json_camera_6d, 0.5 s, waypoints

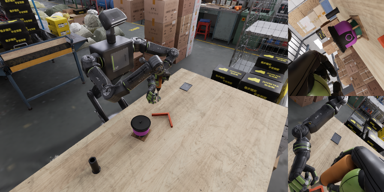R 99 -84 1011, -5 74 67, 59 -52 62, 27, tips 14 27 124, 24 71 125, 6 67 125, -10 43 56, -22 42 51. L 96 43 1110, 61 61 -51, 79 -38 48, 4, tips 17 -33 106, 18 -60 108, 7 -43 74, -10 -40 66, -22 -39 59. Base. Camera 884, -1 -77 -64
{"right": {"position": [0.099, -0.084, 1.011], "rotation": [-0.806, -0.430, 0.407, 0.590, -0.522, 0.616], "gripper": 0.027, "thumb": [0.014, 0.027, 0.124], "index": [0.024, 0.071, 0.125], "middle": [0.006, 0.067, 0.125], "ring": [-0.010, 0.043, 0.056], "little": [-0.022, 0.042, 0.051]}, "left": {"position": [0.096, 0.043, 1.110], "rotation": [-0.097, 0.697, 0.711, 0.790, -0.381, 0.481], "gripper": 0.004, "thumb": [0.017, -0.033, 0.106], "index": [0.018, -0.060, 0.108], "middle": [0.007, -0.043, 0.074], "ring": [-0.010, -0.040, 0.066], "little": [-0.022, -0.039, 0.059]}, "base": [0.000, 0.000, 0.000]}

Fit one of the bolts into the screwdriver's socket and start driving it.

{"right": {"position": [0.097, -0.085, 1.011], "rotation": [-0.806, -0.431, 0.407, 0.590, -0.521, 0.617], "gripper": 0.012, "thumb": [0.017, 0.047, 0.118], "index": [0.022, 0.058, 0.122], "middle": [0.006, 0.059, 0.123], "ring": [-0.010, 0.043, 0.056], "little": [-0.021, 0.041, 0.051]}, "left": {"position": [0.096, 0.044, 1.110], "rotation": [-0.097, 0.697, 0.710, 0.790, -0.380, 0.481], "gripper": 0.003, "thumb": [0.017, -0.033, 0.106], "index": [0.018, -0.060, 0.108], "middle": [0.006, -0.043, 0.073], "ring": [-0.010, -0.040, 0.066], "little": [-0.022, -0.040, 0.059]}, "base": [0.000, 0.000, 0.000]}
